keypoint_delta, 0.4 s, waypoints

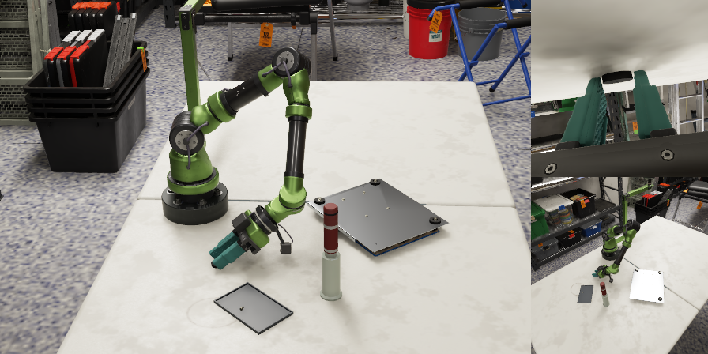R -150 1001 1494, -80 57 -21, 26 0 -97, 29. Camera 1019, -2 47 88, 100 4 0

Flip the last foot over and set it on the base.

R499500501502502494499502505
